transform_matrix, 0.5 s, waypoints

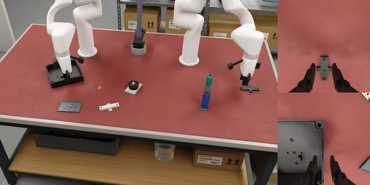R 409 -346 823, 0 0 -100, 86 51 0, 32. L 305 630 833, 0 1 -100, -100 -8 0, 42. Camera 1718 254 1869, -76 -11 -64, -15 99 0
right matrix: -0.514 0.858 -0.001 0.409 0.858 0.514 -0.001 -0.346 0.000 -0.001 -1.000 0.823; gripper: 0.032
left matrix: 0.082 -0.997 0.002 0.305 -0.997 -0.082 0.005 0.630 -0.005 -0.003 -1.000 0.833; gripper: 0.042

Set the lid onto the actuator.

right matrix: -0.514 0.858 -0.002 0.406 0.858 0.514 0.006 -0.347 0.006 0.001 -1.000 0.790
left matrix: 0.081 -0.997 0.003 0.305 -0.997 -0.081 0.004 0.630 -0.004 -0.003 -1.000 0.833
